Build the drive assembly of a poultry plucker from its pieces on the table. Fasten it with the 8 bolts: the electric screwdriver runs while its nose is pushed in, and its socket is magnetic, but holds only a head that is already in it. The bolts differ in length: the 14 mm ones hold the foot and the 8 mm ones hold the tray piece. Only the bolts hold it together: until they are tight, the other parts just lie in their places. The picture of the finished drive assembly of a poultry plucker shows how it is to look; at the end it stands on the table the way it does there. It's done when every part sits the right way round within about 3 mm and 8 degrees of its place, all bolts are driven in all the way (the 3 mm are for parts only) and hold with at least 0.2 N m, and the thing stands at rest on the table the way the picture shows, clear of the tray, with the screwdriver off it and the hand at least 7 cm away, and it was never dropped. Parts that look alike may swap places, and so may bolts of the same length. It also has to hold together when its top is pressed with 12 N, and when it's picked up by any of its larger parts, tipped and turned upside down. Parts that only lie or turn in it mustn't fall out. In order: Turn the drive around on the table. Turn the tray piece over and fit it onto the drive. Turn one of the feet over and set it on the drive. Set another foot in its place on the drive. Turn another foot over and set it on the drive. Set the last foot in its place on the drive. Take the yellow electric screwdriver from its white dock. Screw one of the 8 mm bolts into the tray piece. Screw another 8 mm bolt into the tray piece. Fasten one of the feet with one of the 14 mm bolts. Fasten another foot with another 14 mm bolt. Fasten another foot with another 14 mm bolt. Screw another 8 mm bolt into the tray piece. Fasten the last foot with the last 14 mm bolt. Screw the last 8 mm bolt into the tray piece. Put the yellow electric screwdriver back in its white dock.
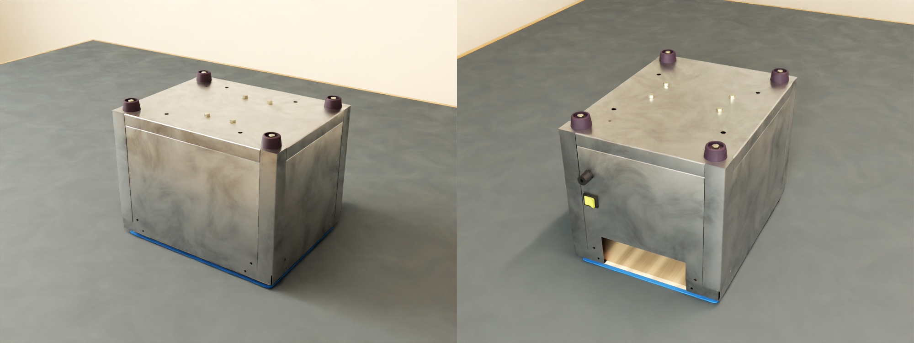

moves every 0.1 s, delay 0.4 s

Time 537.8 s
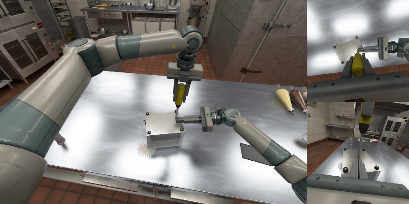C544 R528640361404525515515501599002e626620273 L527605361501600500599499486032e444547348

hold
hold
hold
hold
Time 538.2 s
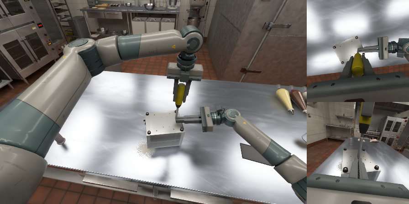C544 R528640361404525515515501599016e625620273 L527605361501600500599499486032e444547348

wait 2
L498497499
L496497499
L493497499
R498499499 L487497497
R498499499501500500505 L479498494
L471501489
L466505485
